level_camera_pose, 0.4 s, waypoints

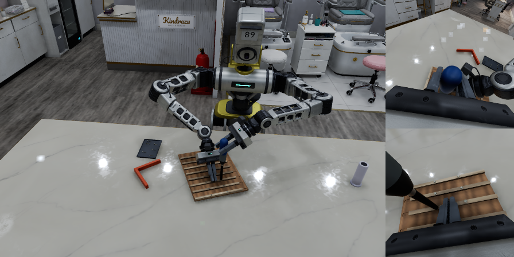R 95 908 939, 19 67 -71, -96 0 -26, 2. L 115 743 942, -82 52 -23, -27 0 96, 34. Base. Camera 940, 0 57 82, 100 0 0
R524727485519567429404500474002 L529686486418552477473500596034 B500500500

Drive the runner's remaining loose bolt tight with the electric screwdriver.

R524728485519568429403500474006 L529687485418553477473500596000
